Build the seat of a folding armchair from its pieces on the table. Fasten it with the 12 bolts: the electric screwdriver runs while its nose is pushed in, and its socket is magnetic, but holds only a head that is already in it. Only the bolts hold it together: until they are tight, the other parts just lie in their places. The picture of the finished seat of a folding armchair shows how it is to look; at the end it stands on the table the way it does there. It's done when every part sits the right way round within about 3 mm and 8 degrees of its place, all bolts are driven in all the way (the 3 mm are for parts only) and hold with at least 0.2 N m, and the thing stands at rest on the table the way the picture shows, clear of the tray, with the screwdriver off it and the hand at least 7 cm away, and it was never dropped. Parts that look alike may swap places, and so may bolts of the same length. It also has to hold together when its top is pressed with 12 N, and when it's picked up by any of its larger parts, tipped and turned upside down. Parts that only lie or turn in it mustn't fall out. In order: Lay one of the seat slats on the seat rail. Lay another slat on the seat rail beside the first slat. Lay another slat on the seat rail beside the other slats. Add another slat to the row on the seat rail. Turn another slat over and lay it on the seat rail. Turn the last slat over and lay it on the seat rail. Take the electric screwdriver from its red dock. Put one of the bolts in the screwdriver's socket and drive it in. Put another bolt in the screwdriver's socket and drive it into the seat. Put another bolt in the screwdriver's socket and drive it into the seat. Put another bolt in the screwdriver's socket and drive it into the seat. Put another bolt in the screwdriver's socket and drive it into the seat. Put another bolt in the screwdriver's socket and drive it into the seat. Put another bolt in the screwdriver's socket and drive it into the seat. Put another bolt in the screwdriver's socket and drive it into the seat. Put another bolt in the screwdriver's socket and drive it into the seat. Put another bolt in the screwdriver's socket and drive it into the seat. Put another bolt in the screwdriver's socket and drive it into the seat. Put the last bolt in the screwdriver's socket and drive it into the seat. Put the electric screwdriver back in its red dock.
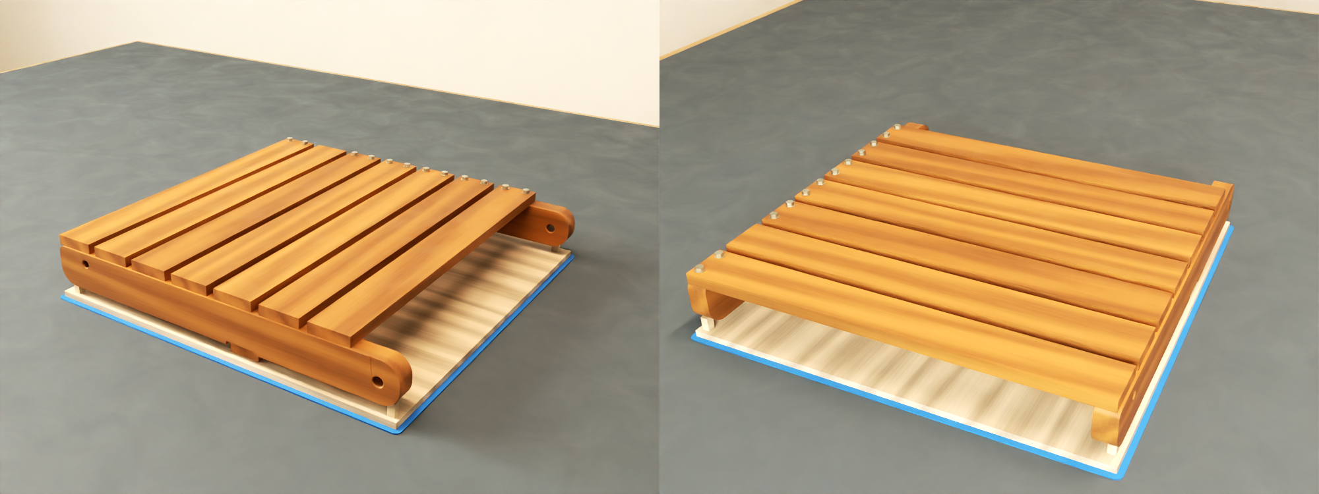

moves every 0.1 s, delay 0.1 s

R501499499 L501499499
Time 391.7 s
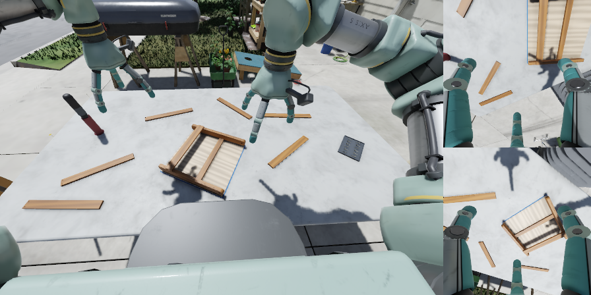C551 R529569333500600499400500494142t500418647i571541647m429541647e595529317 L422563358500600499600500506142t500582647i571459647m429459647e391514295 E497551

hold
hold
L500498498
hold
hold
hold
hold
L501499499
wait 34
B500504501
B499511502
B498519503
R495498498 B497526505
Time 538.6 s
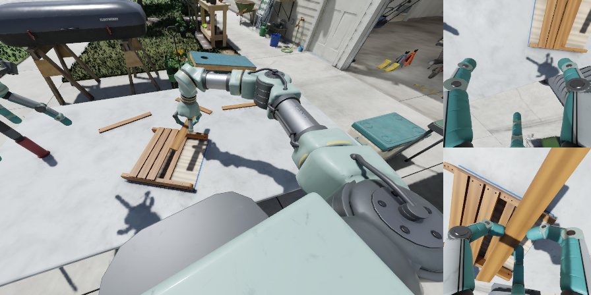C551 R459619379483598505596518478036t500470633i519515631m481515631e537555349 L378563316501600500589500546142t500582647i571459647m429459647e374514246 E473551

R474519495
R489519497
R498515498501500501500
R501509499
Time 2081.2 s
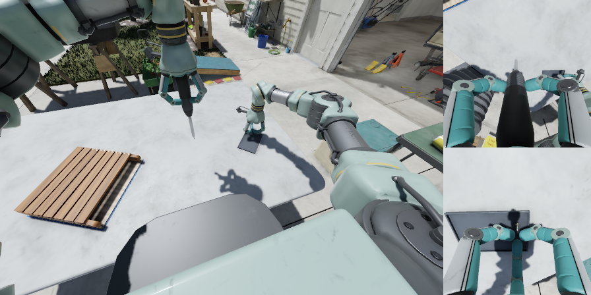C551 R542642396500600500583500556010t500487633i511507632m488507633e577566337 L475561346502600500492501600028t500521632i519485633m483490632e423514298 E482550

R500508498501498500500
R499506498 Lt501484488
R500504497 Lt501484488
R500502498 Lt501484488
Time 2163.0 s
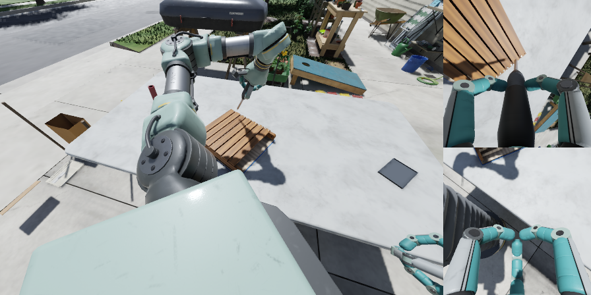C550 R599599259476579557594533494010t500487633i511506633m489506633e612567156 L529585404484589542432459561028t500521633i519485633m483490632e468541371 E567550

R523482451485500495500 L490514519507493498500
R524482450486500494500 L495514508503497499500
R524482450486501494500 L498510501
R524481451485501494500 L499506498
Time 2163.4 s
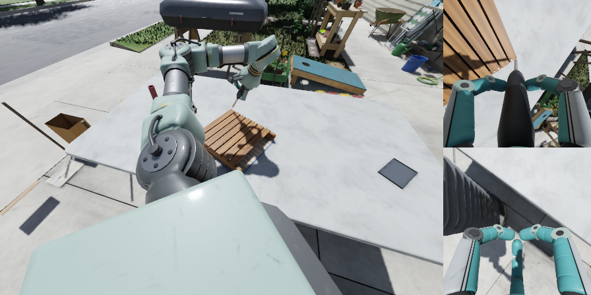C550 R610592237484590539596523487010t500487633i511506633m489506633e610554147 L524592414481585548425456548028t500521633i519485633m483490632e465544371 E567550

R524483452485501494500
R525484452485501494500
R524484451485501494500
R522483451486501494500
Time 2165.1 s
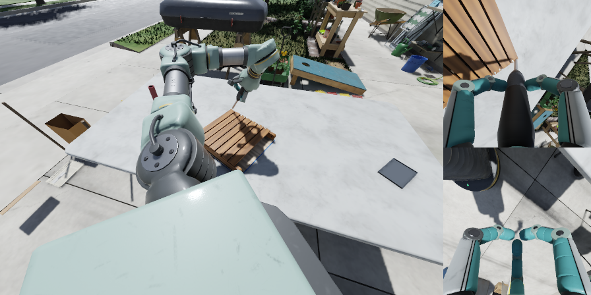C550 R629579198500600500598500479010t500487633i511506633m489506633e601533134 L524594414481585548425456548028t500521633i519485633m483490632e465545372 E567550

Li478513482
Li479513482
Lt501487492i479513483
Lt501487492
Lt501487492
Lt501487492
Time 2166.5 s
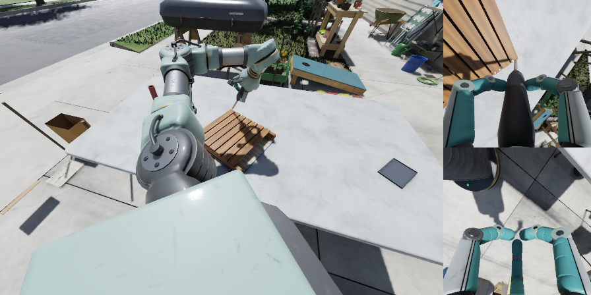C550 R629579198500600500598500479010t500487633i511506633m489506633e601533134 L524594414481586548424456548028t500521633i519485633m483490632e465545372 E567550

Lt501487492i478513482
Lt501487492
Lt501487492
Lt501487492
Lt501487492
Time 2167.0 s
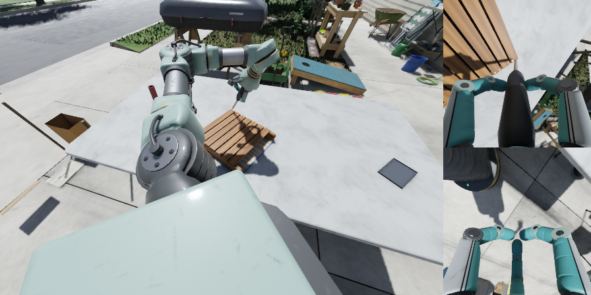C550 R629579198500600500598500479010t500487633i511506633m489506633e601533134 L524594414481585548425456548028t500521633i519485633m483490632e465545372 E567550

Lt501487492
Lt501487492
Lt501487492
Lt501487492
Lt501487492
Lt501487492
Lt501487492
Lt501487492
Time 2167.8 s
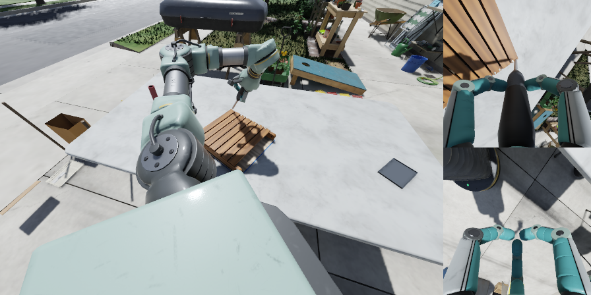C550 R629579198500600500598500479010t500487633i511506633m489506633e601533134 L524594414481585548425456548028t500521633i519485633m483490632e465545372 E567550

Lt501487492
Lt501487492
Lt501487492
Lt501487492
Lt501487492i479513482
Lt501487492
Lt501487492
Lt501487492i478513482
Lt501487492
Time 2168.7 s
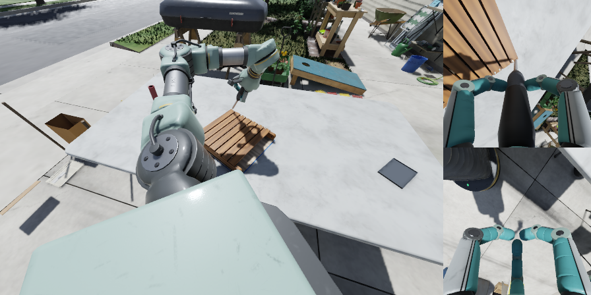C550 R629579198500600500598500479010t500487633i511506633m489506633e601533134 L524594414481585548424456548028t500521633i519485633m483490632e465545372 E567550

Lt501487492
Lt501487492i479513482
Lt501487492
Lt501487492
Lt501487492i478513482
Lt501487492
L499497499t501487492
L499498500t501487492i479513482
L498499501t501487492
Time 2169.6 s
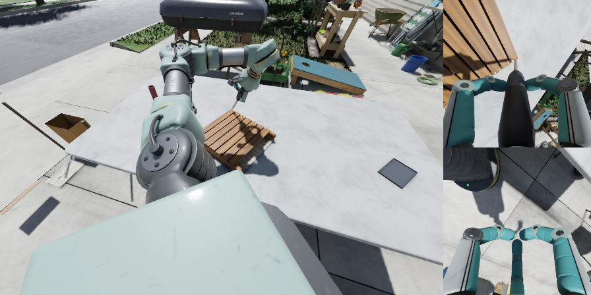C550 R629579198500600500598500479010t500487633i511506633m489506633e601533134 L524594414481585548425456548028t500521633i519485633m482490632e465545372 E567550

L498499502t501487492
L497499503t501487492i478513482
L497500503t501487492
L497500503t501487492
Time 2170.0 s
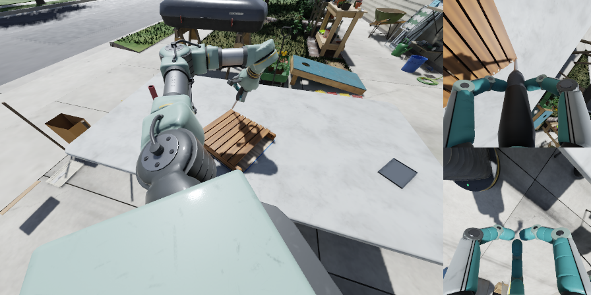C550 R629579198500600500598500479010t500487633i511506633m489506633e601533134 L523595415481586548424456548028t500521633i519485633m483490632e465545371 E567550

L498500503499500500500t501487492i479513482
L498499502t501487492
L499499500t501487492
Lt501487492
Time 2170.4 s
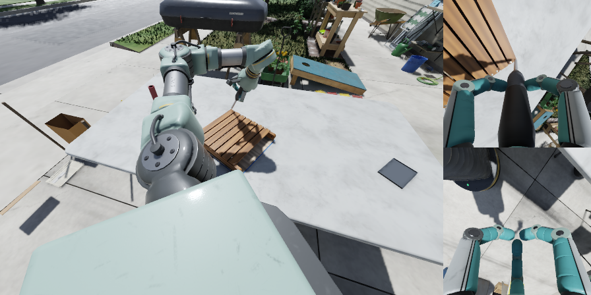C550 R629579198500600500598500479010t500487633i511506633m489506633e601533134 L523596417481586547424456549028t500521633i519485633m483490632e465546371 E567550

Lt501487492
Lt501487492
Lt501487492
Lt501487492
Lt501487492m517509487
L499497499t501487492
Lt501487492i478513482
Lt501487492
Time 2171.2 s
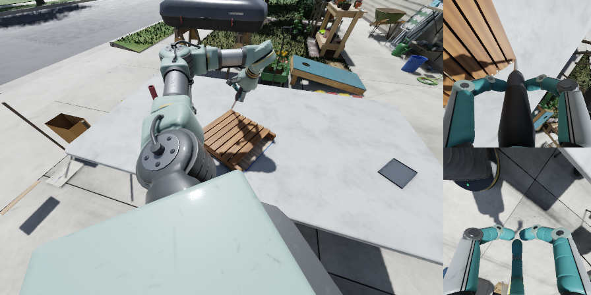C550 R629579198500600500598500479010t500487633i511506633m489506633e601533134 L523596417481586547425456549028t500521633i519485633m482490632e465546371 E567550

Lt501487492
Lt501487492i478514482
Lt501487492
Lt501487492
Lt501487492
Lt501487492
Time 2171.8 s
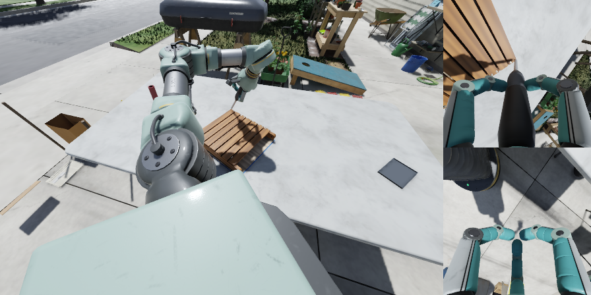C550 R629579198500600500598500479010t500487633i511506633m489506633e601533134 L522596417481586547424456549028t500521633i519485633m482490632e465546371 E567550

Lt501487492
Lt501487492
Lt501487492
Lt501487492
Lt501487492
Lt501487492
Lt501487492m518508487
Lt501487492
Lt501487492i479513482
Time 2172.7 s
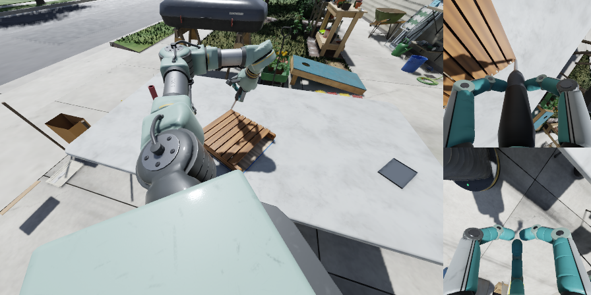C550 R629579198500600500598500479010t500487633i511506633m489506633e601533134 L522596417481586547424456549028t500521633i519485633m482490632e465546371 E567550

Lt501487492i479513483
Lt501487492
L500498498t501487492
L501499497t501487492
L501499497t501487492
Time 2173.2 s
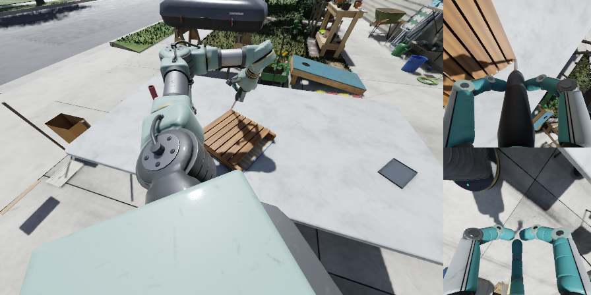C550 R629579198500600500598500479010t500487633i511506633m489506633e601533134 L523596417481586547424456549028t500521633i519485633m483490632e465546371 E567550

L501499497t501487492
L500499498t501487492
L500499498t501487492
Lt501487492
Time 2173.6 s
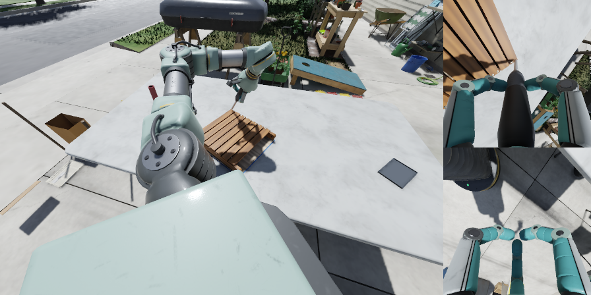C550 R629579198500600500598500479010t500487633i511506633m489506633e601533134 L523597417481586547425456549028t500521633i519485633m483490632e465546372 E567550

L500498497t501487492
Lt501487492
L499497499499500499500t501487492
L498494504496500498500t501487492i478514482
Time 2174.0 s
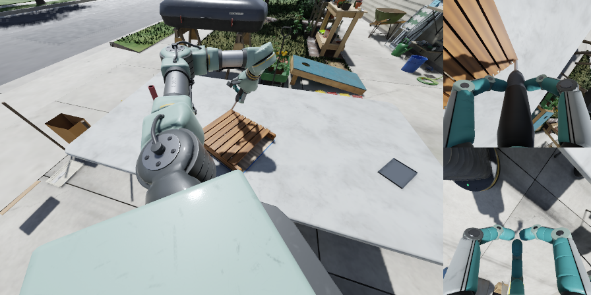C550 R629579198500600500598500479010t500487633i511506633m489506633e601533134 L523597416481586547425456549028t500521633i519485633m483490632e465546372 E567550

L496492510492500496500t501487492
L493490515489500495500t501487492m518509487
L491490518487500494500t501487492
R499499499 L489490520485500493500m518509486e505492501
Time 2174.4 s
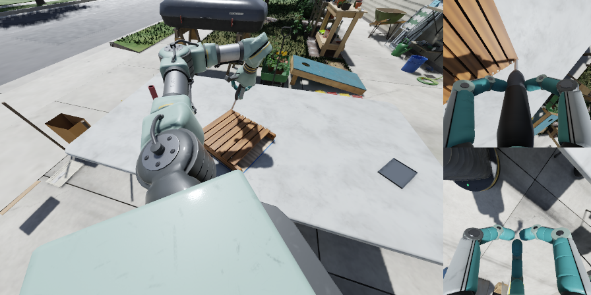C550 R629579198500600500598500479010t500487633i511506633m489506633e601533134 L522595421485592537423466553028t500521632i519485633m483490632e465546372 E567550

L488491523484500493500t501486492i477514481
L488492524484500493500t501486492
L488495524485500493500
L489496522486500493500t501486491m519509486
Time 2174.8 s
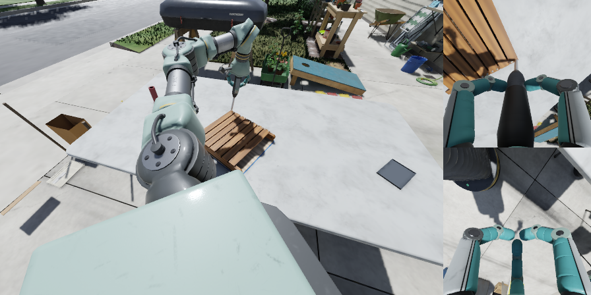C550 R629581198500600500598500479010t500487633i511506633m489506633e602534134 L518595429494598517420485558028t500521633i519485633m482490632e468544372 E567550

L490495520488500494500t501486491i478514481
L493495512492500496500t501486491i478514482
L496495505i479514482m518509486
L498496500
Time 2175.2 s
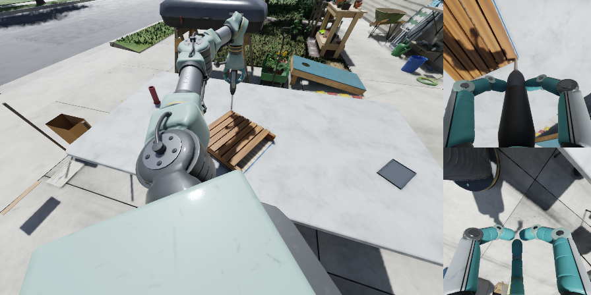C550 R629581198500600500598500479010t500487633i511506633m489506633e601534133 L515594436501600502420499560028t500521633i519485632m482490632e479542373 E567550

Li478514482
Lt501487492
hold
Lt501486492
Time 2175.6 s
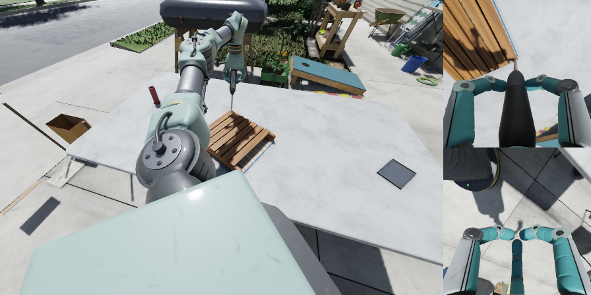C550 R629581198500600500598500479010t500487633i511506633m489506633e601534133 L515594436501600502420499560028t500521633i519485632m482490632e480542373 E567550

Lt501486491
Lt501486492
Lt501487492i479514483
L499498498t501487492m518508487
L499499498499500500500t501487492
